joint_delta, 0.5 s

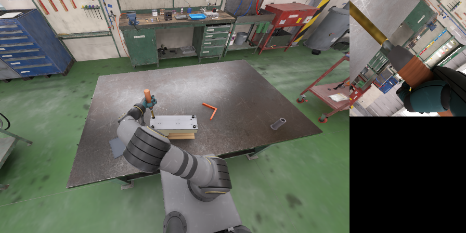R joints -77 43 -39 100 -72 66 44, 498 144 1065, 22 -97 -7, 97 22 -3, 0, tips 30 55 85, 17 30 59, 5 29 58. Torso joints 580. Base. Camera 12 146 1543, 58 -12 -80, -20 -98 0

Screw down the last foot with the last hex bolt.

R500497498500498500497500t499504498i501508487m500510488 B500500500
